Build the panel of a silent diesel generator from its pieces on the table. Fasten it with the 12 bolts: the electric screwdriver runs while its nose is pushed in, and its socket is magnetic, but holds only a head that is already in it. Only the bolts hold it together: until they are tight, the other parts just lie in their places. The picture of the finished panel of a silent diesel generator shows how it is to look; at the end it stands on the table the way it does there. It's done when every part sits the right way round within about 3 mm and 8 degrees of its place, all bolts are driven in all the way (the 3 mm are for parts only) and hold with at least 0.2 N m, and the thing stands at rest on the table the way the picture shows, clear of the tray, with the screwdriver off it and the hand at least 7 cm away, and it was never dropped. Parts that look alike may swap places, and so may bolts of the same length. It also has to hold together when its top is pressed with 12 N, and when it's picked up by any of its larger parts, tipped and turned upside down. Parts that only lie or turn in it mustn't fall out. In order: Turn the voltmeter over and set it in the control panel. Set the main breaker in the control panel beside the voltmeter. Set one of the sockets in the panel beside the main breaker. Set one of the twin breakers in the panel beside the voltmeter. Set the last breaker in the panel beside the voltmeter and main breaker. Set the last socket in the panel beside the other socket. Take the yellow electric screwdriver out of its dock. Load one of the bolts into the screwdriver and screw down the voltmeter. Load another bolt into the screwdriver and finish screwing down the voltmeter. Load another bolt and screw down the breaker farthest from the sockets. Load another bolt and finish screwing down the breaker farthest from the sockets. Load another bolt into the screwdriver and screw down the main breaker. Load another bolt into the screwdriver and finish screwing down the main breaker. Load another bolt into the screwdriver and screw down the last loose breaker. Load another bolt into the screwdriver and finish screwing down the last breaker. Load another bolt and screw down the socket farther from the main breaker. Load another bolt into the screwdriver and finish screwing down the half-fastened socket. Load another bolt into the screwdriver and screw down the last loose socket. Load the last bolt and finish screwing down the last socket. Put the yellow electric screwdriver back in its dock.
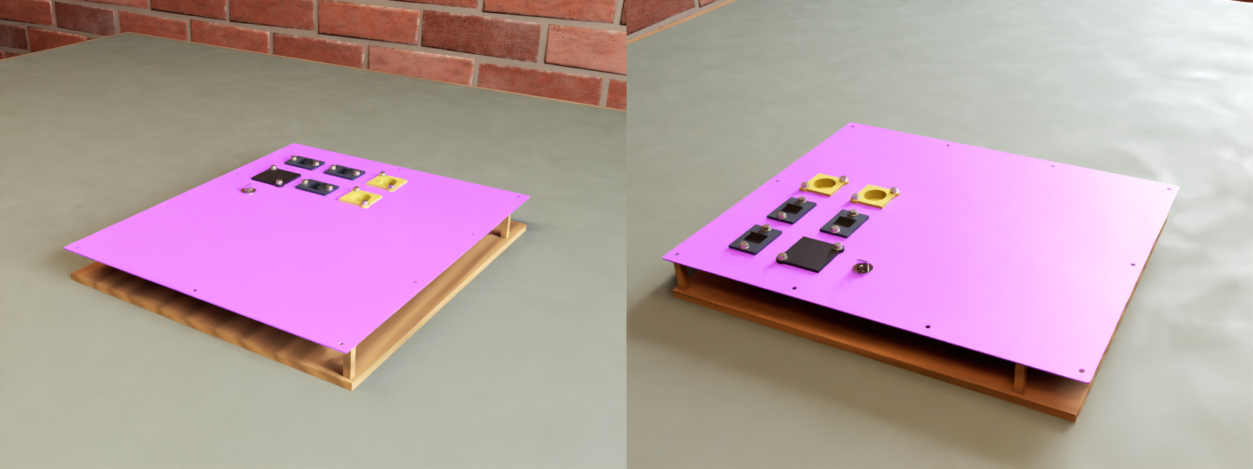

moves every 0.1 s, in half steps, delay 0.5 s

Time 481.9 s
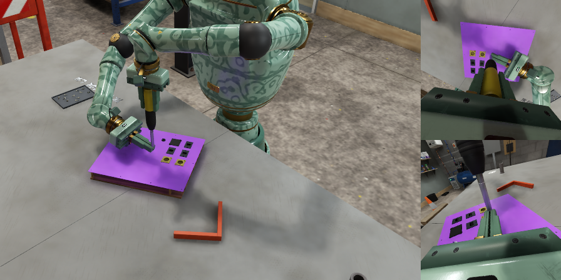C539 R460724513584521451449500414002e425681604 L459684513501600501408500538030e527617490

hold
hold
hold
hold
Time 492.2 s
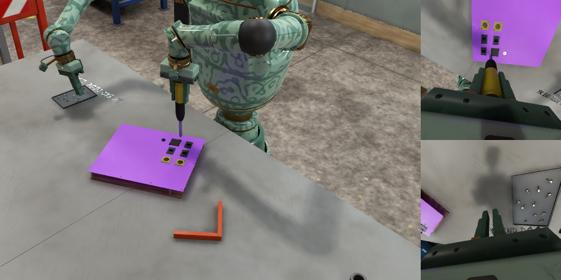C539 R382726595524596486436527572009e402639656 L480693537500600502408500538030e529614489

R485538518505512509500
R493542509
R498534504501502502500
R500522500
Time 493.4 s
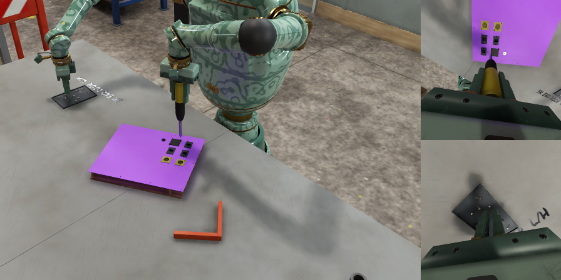C539 R365738614500600501475500597009e404644661 L480693537500600502408500538030e529613489

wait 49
R501502502500498500500
R501506502500496500500
R500510500500496500500
R500510500500496500500
R501510502
R501510502
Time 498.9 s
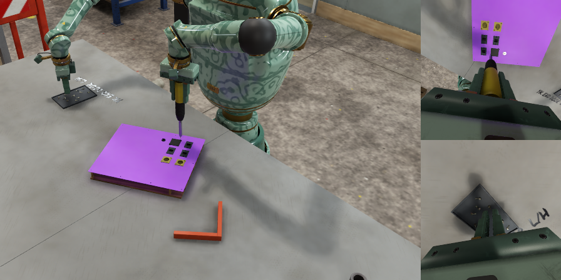C539 R365738614500600501475500597009e404644661 L480693537500600502408500538030e529614489

R501508502
R502508499
R502508499
R500498500
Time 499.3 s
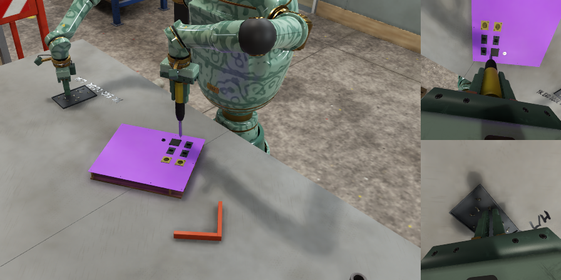C539 R365740614501600501472500596009e404645660 L480693537500600502408500538030e529614489

hold
hold
hold
hold
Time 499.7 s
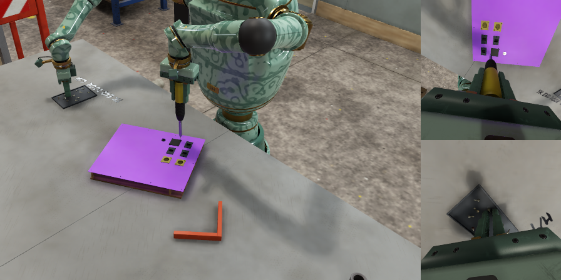C539 R365742614501600501472500596009e404646660 L480693537500600502408500538030e529613489

hold
hold
hold
hold
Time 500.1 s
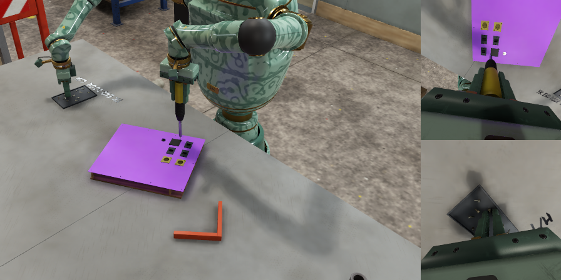C539 R365742614501600501471500596009e404646660 L480693537500600502408500538030e529614489

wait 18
R501500502500500500491
hold
hold
R502498499
hold
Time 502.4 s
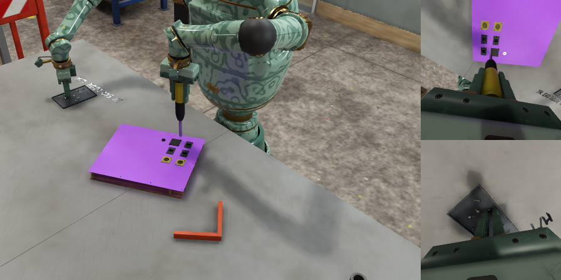C539 R365742614501600501471500596009e404646660 L480693537500600502408500538030e529614489

hold
hold
hold
hold
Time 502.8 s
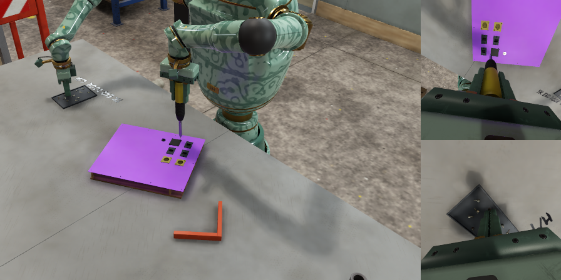C539 R365742614501600501471500596002e404646660 L480693537500600502408500538030e529614489

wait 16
L501498502
L502502503
L501508506
L500510504
L500508504
L501508502
L503508501
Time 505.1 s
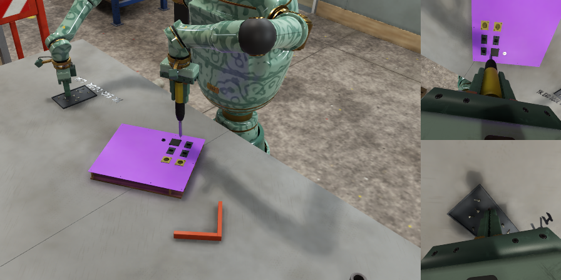C539 R365742614501600501471500596002e404646660 L480693537500600502408500538030e529614489

L503506501
L501504502
L501504502
L501498502
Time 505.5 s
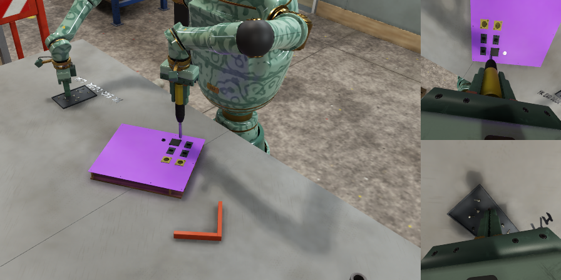C539 R365742614501600501471500596002e404646660 L480695538500600502408500538030e528615490

hold
hold
L502498499
hold
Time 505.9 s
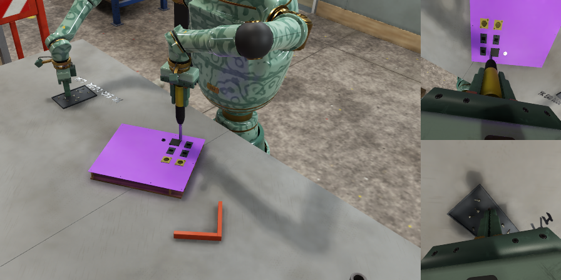C539 R365742614501600501471500596002e404646660 L480697538500600502408500538030e527616489

hold
hold
hold
hold
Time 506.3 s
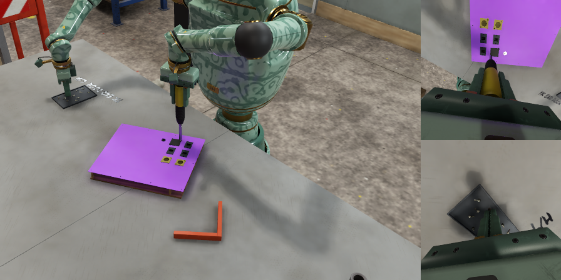C539 R365742614501600501471500596002e404646660 L480697538500600501408500538030e527616490

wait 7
L500502500
L500506500
L501506502
L501508502
L501508502
L503508501
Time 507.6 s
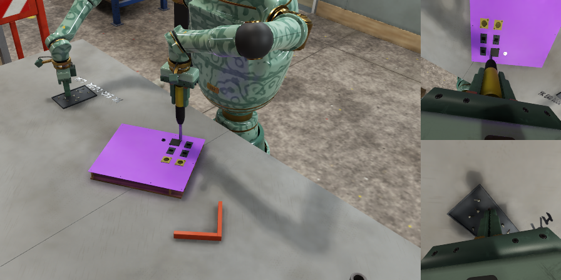C539 R365742614501600501471500596002e404646660 L480697538500600502408500538030e528616489

L503508501
hold
L500508500
L500510500
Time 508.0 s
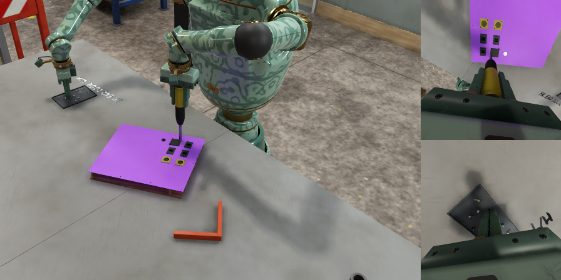C539 R365742614501600501471500596002e404646660 L480698538500600501408500538030e527616490

hold
L503510501
hold
hold
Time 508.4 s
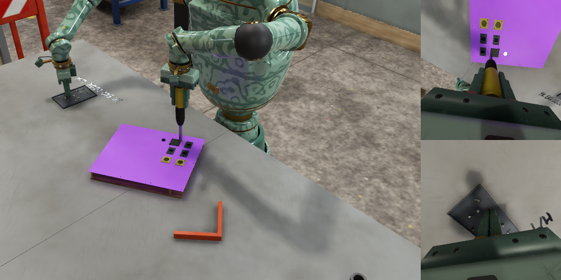C539 R365742614501600501471500596002e404646660 L480698538500600501408500538030e527617489

hold
L501510502
hold
L503512501
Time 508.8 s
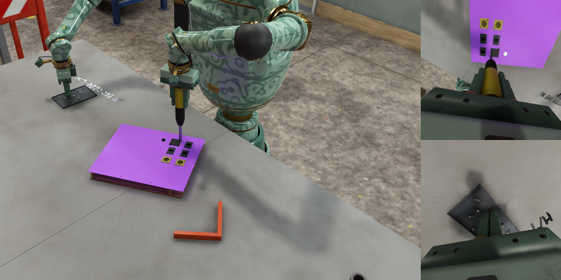C539 R365742614501600501471500596002e404646660 L480698538501600501408500538030e527617490

L502510499
hold
hold
L501510502
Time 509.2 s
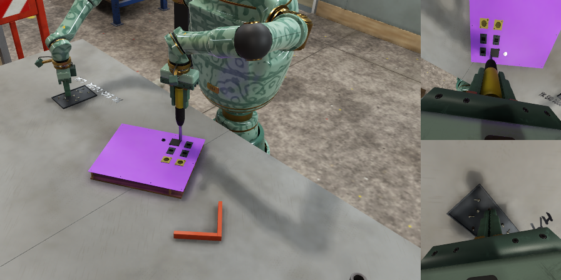C539 R365742614501600501471500596002e404646660 L480698538500600501408500538030e527617490

hold
L503512501
hold
L502510499
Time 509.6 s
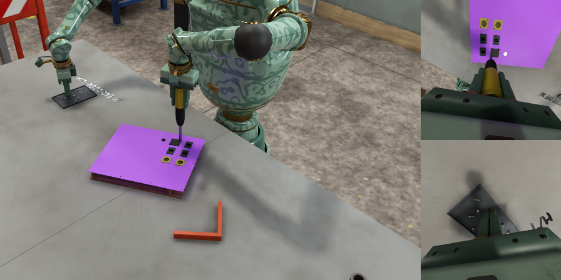C539 R365742614501600501471500596002e404646660 L480699538500600501408500538030e527617489

hold
hold
L501510502
hold
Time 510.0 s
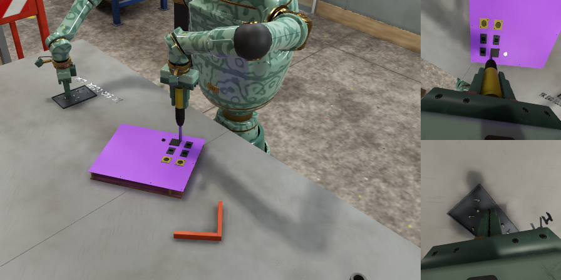C539 R365742614501600501471500596002e404646660 L480699538501600501408500538030e527617490

L503512501
hold
hold
hold
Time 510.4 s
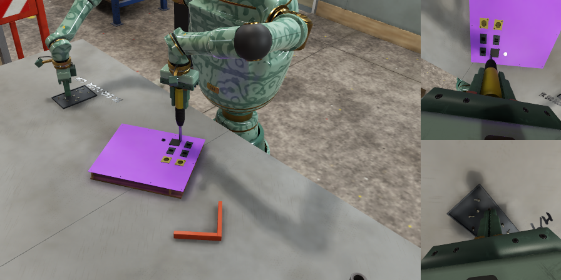C539 R365742614501600501471500596002e404646660 L480699538500600501408500538030e527617489

L500510500
hold
hold
L503510501
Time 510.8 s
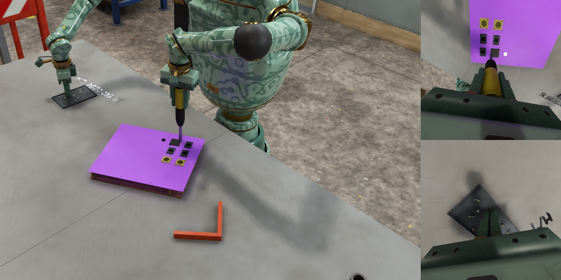C539 R365742614501600501471500596002e404646660 L480699538500600501408500538030e527617489

hold
hold
hold
L501512502
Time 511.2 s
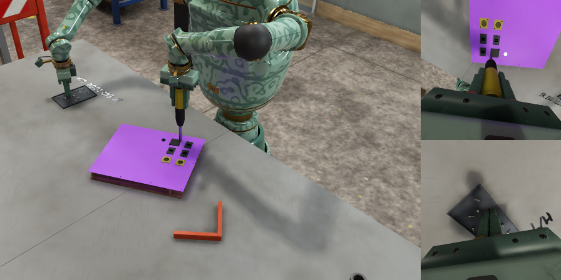C539 R365742614501600501471500596002e404646660 L480699538501600501408500538030e527617489

hold
hold
L502512499e483422545
hold
hold
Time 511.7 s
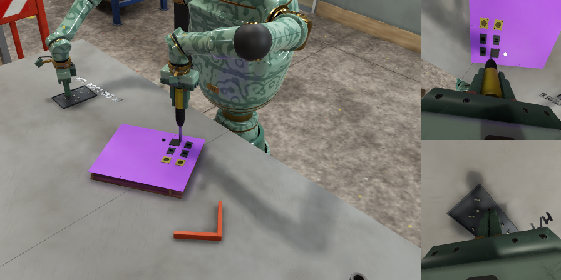C539 R365742614501600501471500596002e404646660 L480699538500600501408500538030e527617489

hold
hold
hold
hold
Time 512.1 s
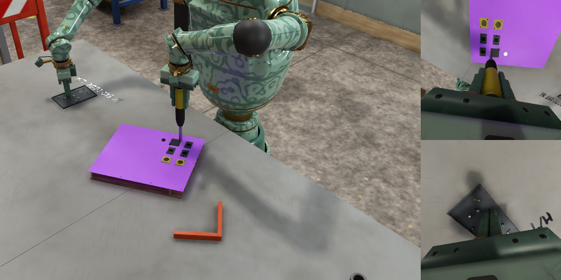C539 R366741614501600501471500596002e404646660 L480699538500600502408500539030e525610493

hold
hold
hold
hold
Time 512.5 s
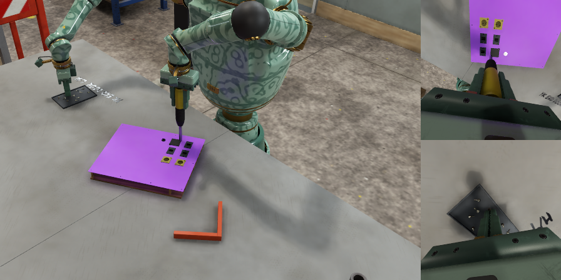C539 R365742614501600501471500596002e404646660 L480699538501600502408500538030e525606495

hold
hold
hold
hold
